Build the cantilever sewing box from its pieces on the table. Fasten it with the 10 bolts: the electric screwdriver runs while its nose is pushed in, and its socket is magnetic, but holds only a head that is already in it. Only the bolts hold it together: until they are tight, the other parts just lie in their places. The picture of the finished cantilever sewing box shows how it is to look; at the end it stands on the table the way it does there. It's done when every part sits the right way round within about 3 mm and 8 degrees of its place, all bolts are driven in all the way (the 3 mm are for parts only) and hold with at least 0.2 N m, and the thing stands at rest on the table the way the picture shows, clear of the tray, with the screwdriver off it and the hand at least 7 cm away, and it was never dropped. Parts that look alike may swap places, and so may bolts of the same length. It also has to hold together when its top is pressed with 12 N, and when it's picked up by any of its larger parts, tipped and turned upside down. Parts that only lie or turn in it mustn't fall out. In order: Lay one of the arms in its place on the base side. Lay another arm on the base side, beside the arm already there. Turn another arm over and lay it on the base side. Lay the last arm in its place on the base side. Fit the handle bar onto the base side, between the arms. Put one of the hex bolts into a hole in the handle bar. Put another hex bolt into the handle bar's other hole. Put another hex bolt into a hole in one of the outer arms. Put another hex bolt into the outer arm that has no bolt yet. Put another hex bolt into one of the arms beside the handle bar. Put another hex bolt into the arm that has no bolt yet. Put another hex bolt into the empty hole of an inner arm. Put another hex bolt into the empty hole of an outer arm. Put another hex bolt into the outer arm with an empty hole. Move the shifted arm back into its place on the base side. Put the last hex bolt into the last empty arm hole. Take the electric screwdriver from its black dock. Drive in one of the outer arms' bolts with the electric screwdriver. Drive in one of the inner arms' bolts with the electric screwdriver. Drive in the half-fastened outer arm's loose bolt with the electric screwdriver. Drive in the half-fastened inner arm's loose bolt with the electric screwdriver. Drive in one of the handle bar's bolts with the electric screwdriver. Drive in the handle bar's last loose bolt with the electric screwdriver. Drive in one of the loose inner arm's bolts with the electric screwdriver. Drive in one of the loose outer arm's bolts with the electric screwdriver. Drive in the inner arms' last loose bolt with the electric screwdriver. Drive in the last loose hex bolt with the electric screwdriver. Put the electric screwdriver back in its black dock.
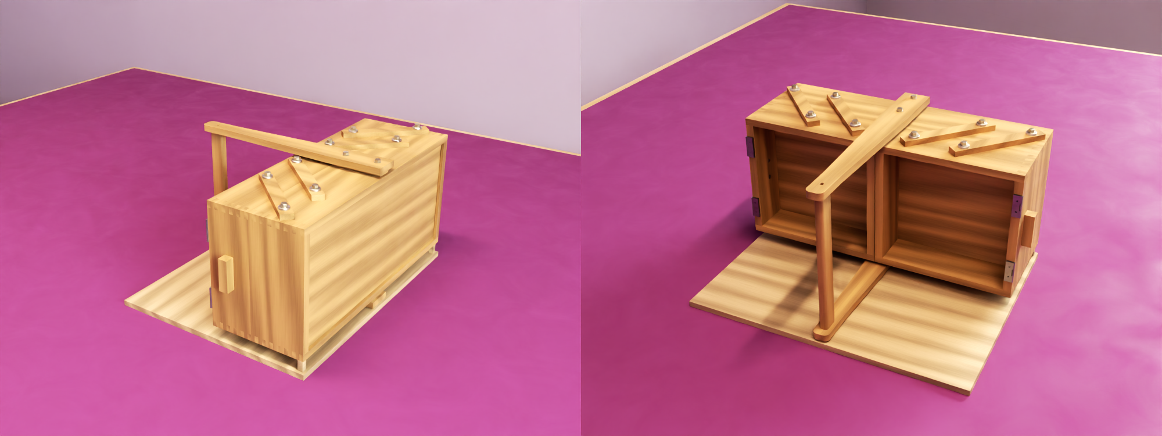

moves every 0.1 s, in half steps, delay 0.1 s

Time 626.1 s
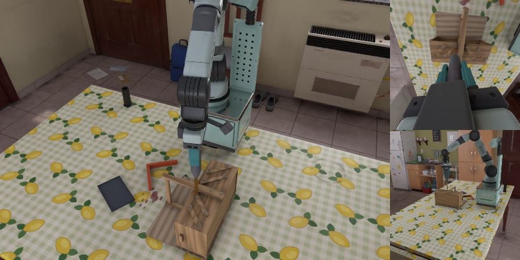C540 R494662413500600500517500599032e507566484

R543482511
R551492514
R545498512
R528502509
R512502503
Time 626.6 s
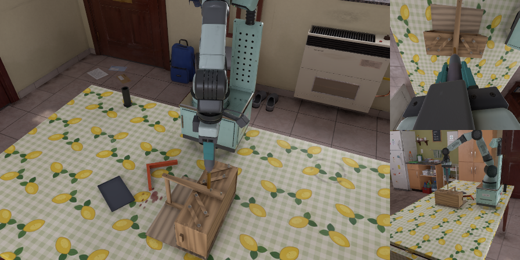C540 R504659415500600500517500599032e510564488

hold
hold
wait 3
R501500502
R501504502
R500506500
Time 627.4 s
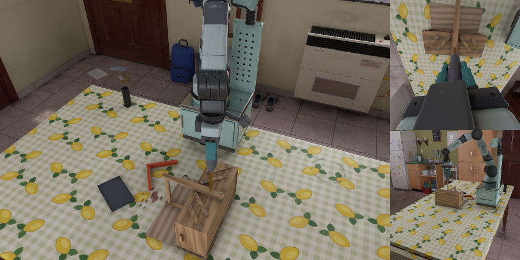C540 R505660416500600500517500599032e511564488

R500506500
R500506500
R500506500
R500506500
R498506501
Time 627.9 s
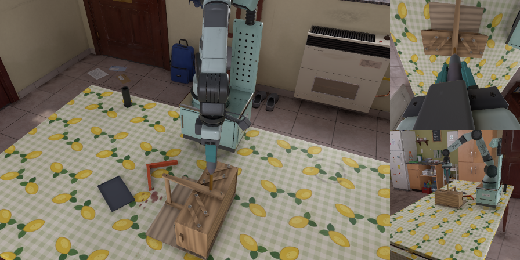C540 R505662416500600500517500599032e511565487

hold
hold
hold
hold
hold
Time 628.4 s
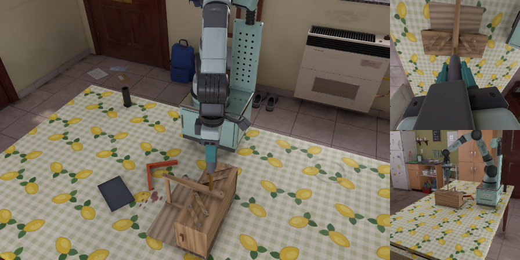C540 R505662416501600500517500599032e511565487

R500504500
R500506500
hold
R500506500
hold
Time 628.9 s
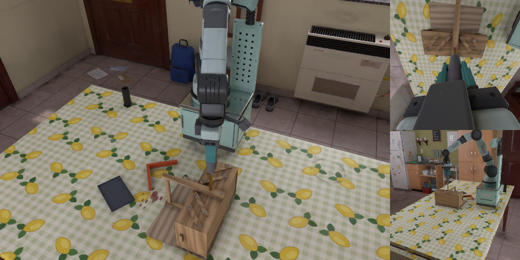C540 R505662416501600500517500599032e511565487

R498508501
hold
hold
hold
R501506502
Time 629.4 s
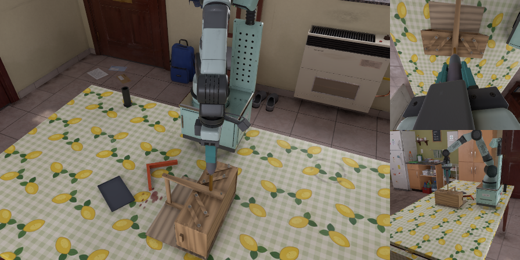C540 R505663416501600500517500599032e511565487

hold
R500508500
hold
hold
hold
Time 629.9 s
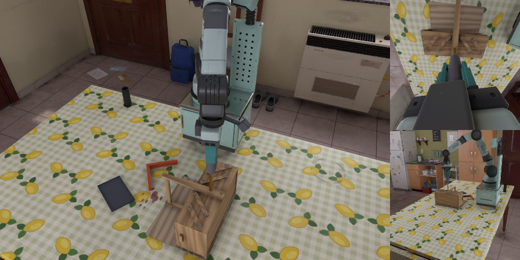C540 R505663416500600500517500599032e511565487

hold
hold
hold
hold
R499508503
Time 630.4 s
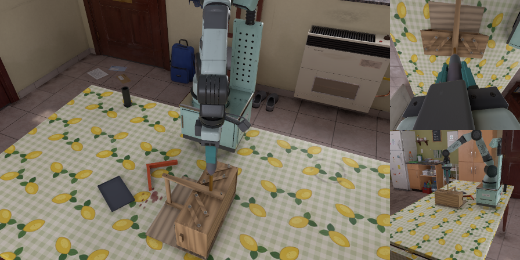C540 R505663416501600500517500599032e511565487

hold
hold
hold
hold
hold
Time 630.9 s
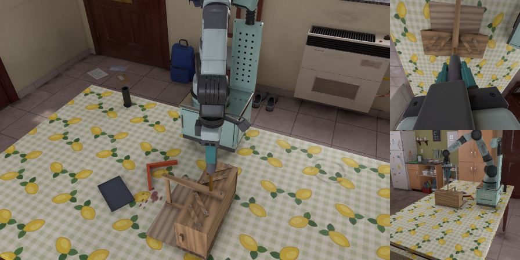C540 R505663416501600500517500599032e511565487

R500508500
hold
hold
hold
hold
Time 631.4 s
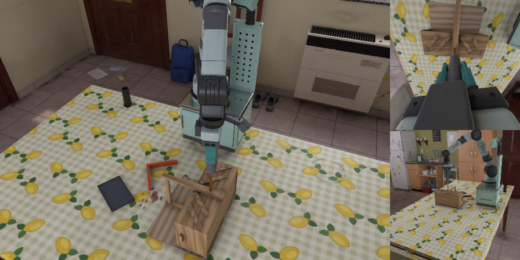C540 R505664416500600500517500599032e511565487

hold
R501508502
hold
hold
hold
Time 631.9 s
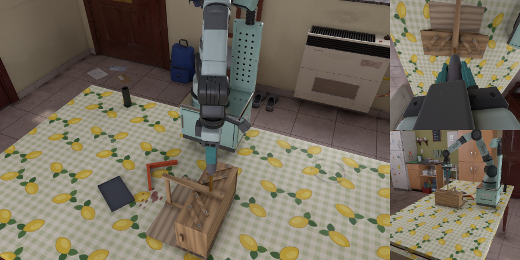C540 R505664416500600500517500599032e511565487

hold
R498508501
hold
hold
hold
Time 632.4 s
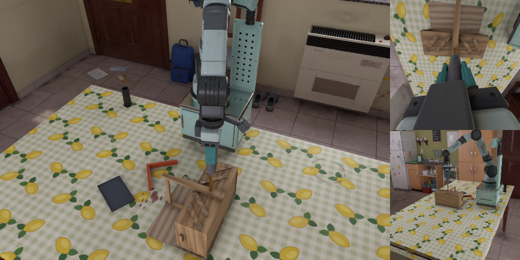C540 R505664416501600500517500599032e511565487

hold
hold
hold
hold
hold
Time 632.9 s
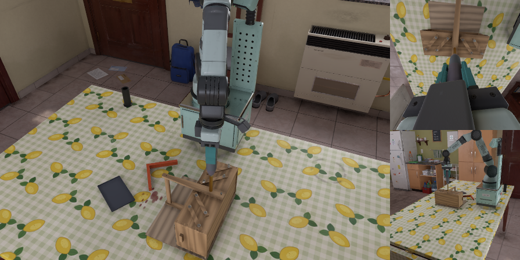C540 R505664416501600500517500599032e511565487

hold
hold
R501508502
hold
hold
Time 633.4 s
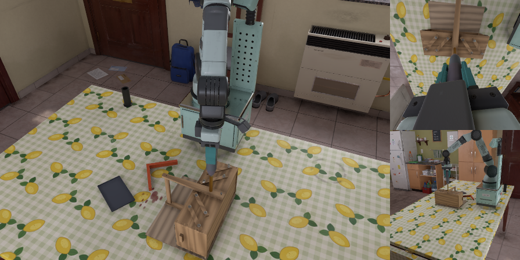C540 R505664416501600500517500599032e511565487

hold
hold
hold
hold
hold
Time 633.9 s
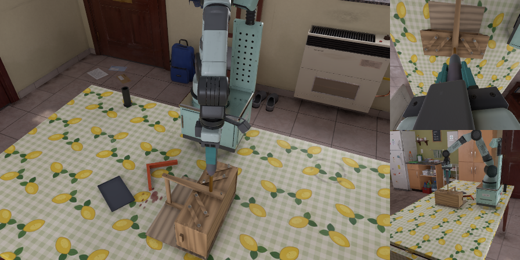C540 R505664416500600500516500599032e511565487

hold
hold
hold
hold
hold
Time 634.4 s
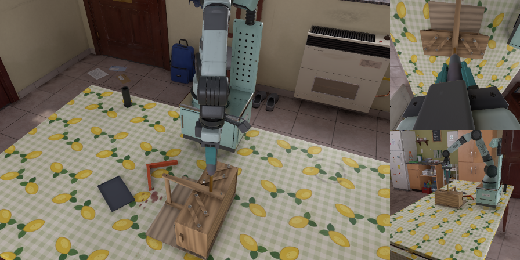C540 R505664416500600500517500599032e511565487

hold
hold
hold
hold
hold
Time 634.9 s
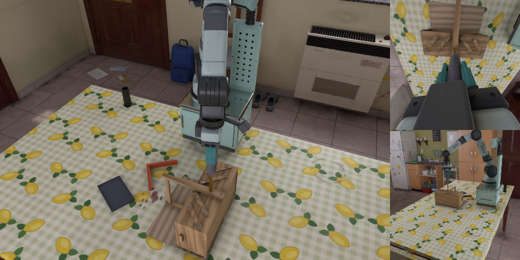C540 R505664416500600500517500599032e511565487

hold
hold
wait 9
R498502501
R498496501
R499488503
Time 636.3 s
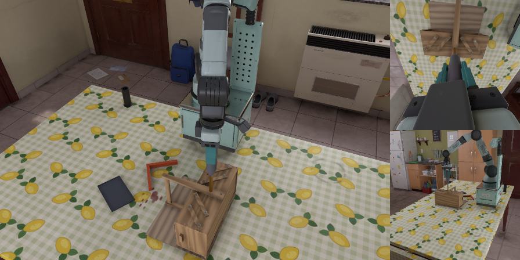C540 R505664416500600500517500599032e511565487

R503480501
R515474495
R528478485
R535486481
R534494482
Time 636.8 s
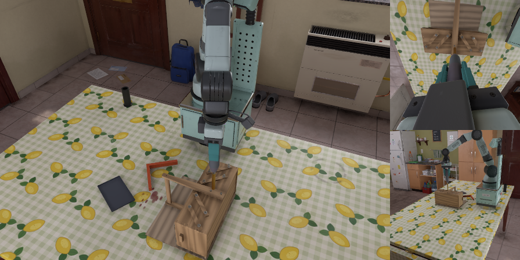C540 R508660415500600500517500599032e512565487

R523500487
R510504493
R503502496
hold
hold
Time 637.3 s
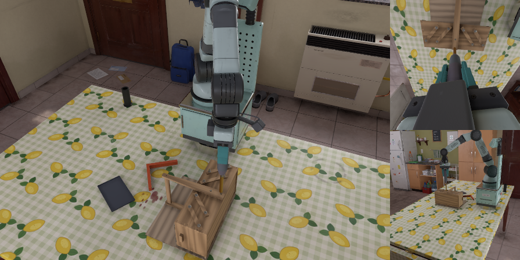C540 R513660412500600500517500599032e513566485

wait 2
R500498500
R502502499
R502504499
R503506501
R500506500
R500508500
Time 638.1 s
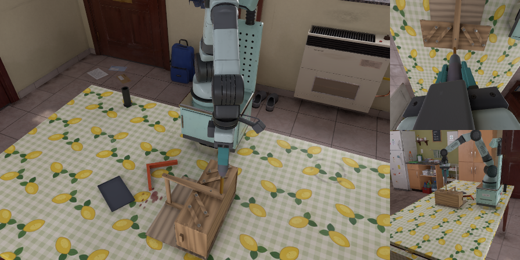C540 R514661412500600500517500599032e513566485

R500508500
R500506500
R498508501
hold
hold
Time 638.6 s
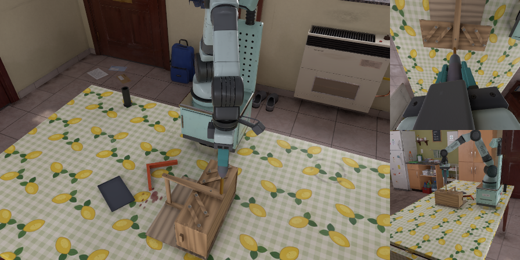C540 R514662411501600500517500599032e513566484

hold
hold
hold
R502506499
hold
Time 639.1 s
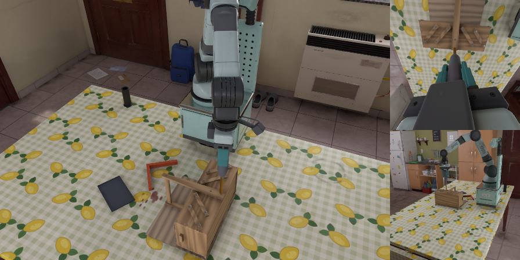C540 R514662411501600501517499599032e514566484

R501506502
R500506500
R500506500
hold
R500506500
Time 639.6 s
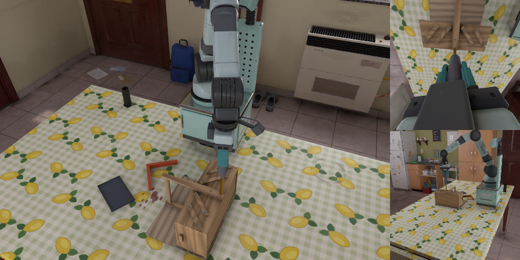C540 R514663412500600501517499599032e514566484

hold
R500508500
hold
hold
hold
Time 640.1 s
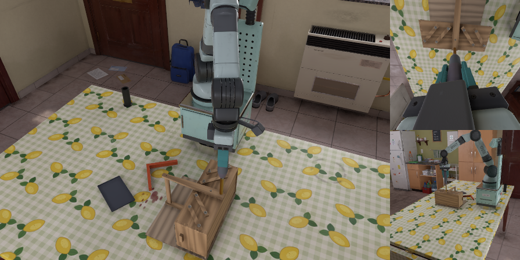C540 R514663412500600501517499599032e514567484

hold
hold
hold
hold
hold
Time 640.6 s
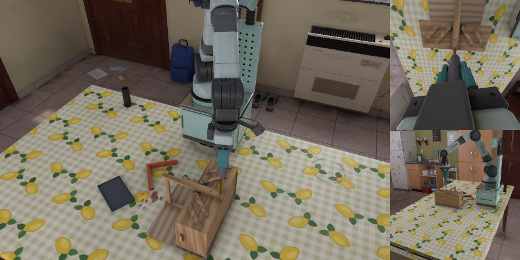C540 R514663412500600501517499599032e514567484

hold
R500506500
hold
R500508500
hold
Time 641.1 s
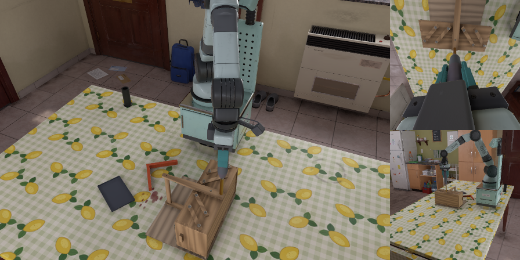C540 R514663412500600501517499599032e514567484

hold
hold
hold
hold
R500506500
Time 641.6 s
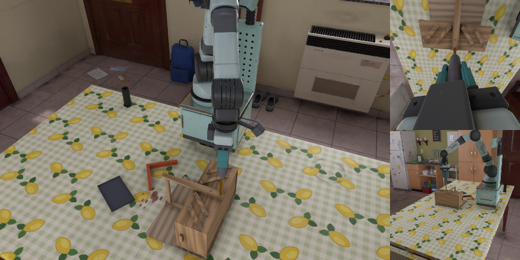C540 R514664412500600501517499599032e514567484

R500508500
hold
hold
hold
hold
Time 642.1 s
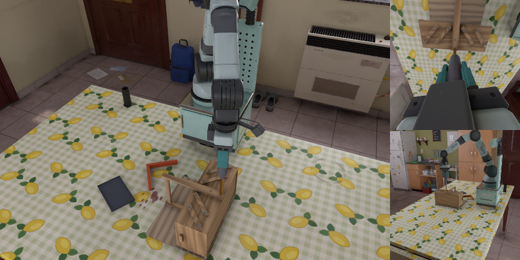C540 R514664412500600501517499599032e514567483

hold
hold
hold
R500506500
R500508500
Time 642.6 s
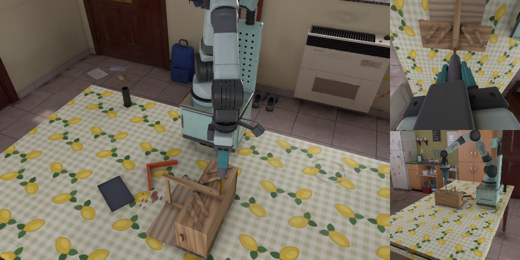C540 R514664412500600501517499599032e514567483

hold
R500506500
hold
hold
hold
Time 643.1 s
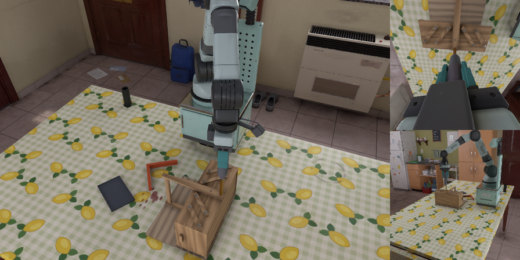C540 R514664412500600501517499599032e514567483

hold
hold
hold
hold
hold
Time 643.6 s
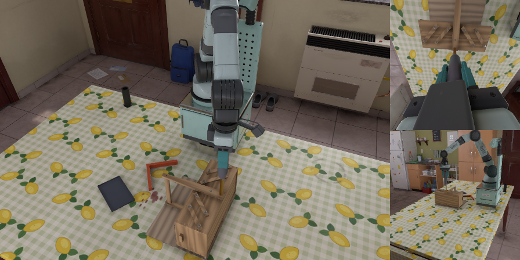C540 R514664412500600501517499599032e514567483

R500506500
hold
hold
R500506500
hold
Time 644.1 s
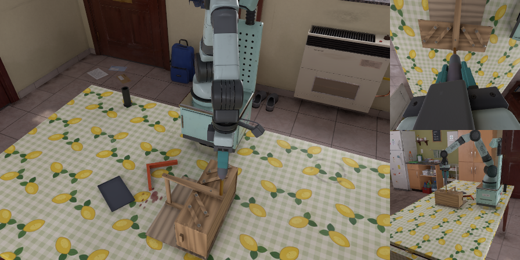C540 R514664412500600501516499599032e514567483

hold
hold
hold
hold
hold
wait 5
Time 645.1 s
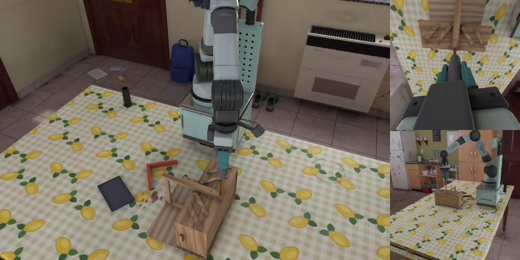C540 R514664412500600501517499599032e514567483

hold
hold
hold
hold
hold
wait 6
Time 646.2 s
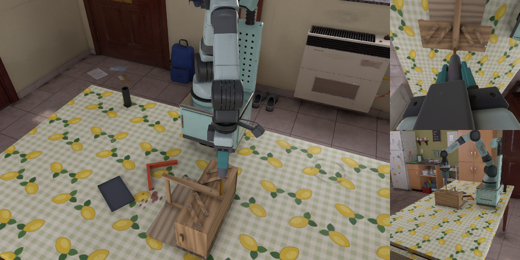C540 R514664412500600501517499599032e514567483

hold
hold
hold
hold
hold
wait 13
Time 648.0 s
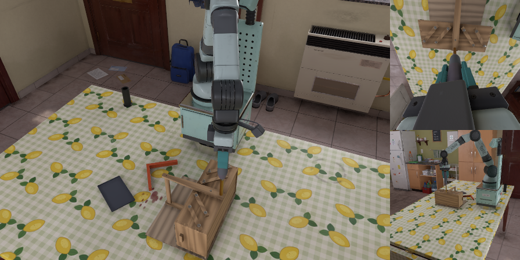C540 R514664412500600501517499599032e514567483

hold
hold
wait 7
R500502500
R500496500
R498486501
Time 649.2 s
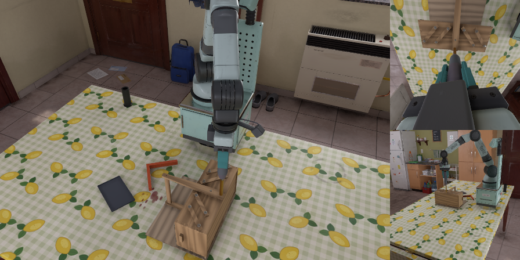C540 R514664412500600501517499599032e514567483

R497478504
R486472513
R471480529
R459488544
R454492552
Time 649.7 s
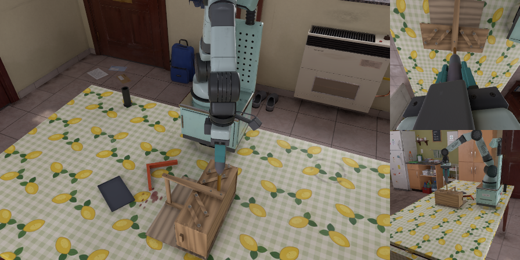C540 R511660415500600500517500599032e512565488

R457496551
R463502544
R473506528
R488508512
R497506504
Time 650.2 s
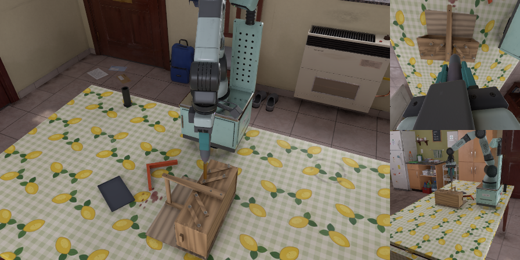C540 R500660426500600500517500599032e509561497

hold
hold
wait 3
R499500498
R499502498
R499504498
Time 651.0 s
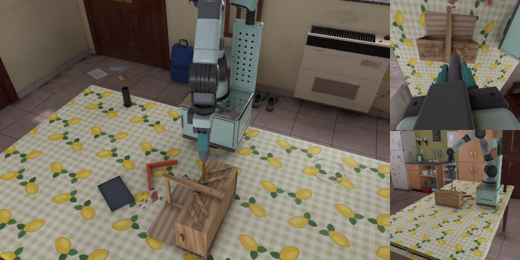C540 R500661426500600500517500599032e509561496

R500504500
R500506500
R500506500
R500506500
R499508503
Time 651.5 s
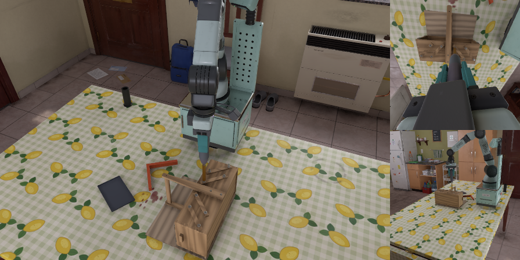C540 R500662426501600500517500599032e509562495

R499508503
hold
hold
hold
hold
R499506503
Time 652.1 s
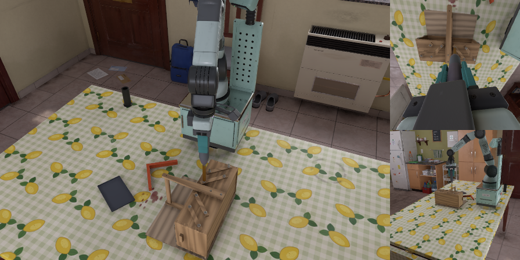C540 R500663426501600500517500599032e509562495

hold
R499508503
hold
hold
hold
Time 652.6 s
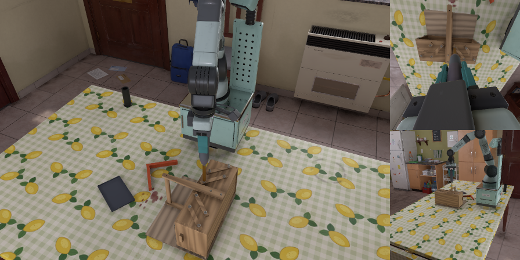C540 R500663426501600500517500599032e509562495

hold
hold
R500508504
hold
hold
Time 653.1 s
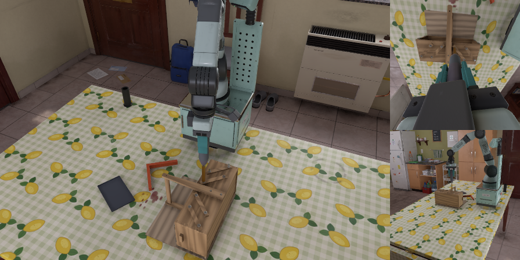C540 R500664426500600499517501599032e509562495

hold
hold
hold
hold
hold
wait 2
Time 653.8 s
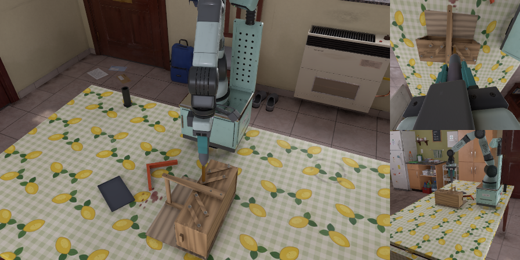C540 R500664426500600499517501599032e509562495

hold
hold
hold
hold
hold
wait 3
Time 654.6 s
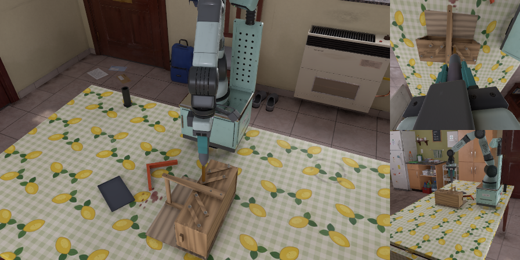C540 R500664426500600499517501599032e509562495

hold
hold
hold
hold
hold
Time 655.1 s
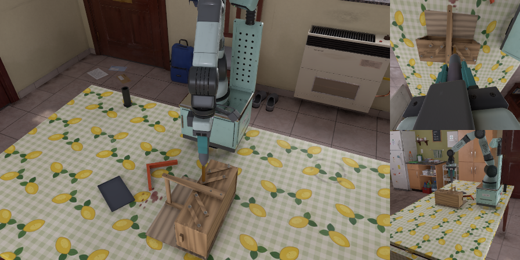C540 R500664426500600499517501599032e509562495

hold
hold
hold
hold
hold
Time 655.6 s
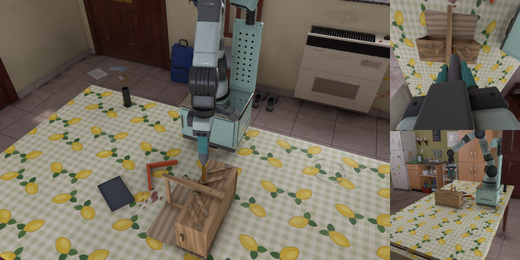C540 R500664426500600499517501599032e509562495

hold
hold
hold
hold
hold
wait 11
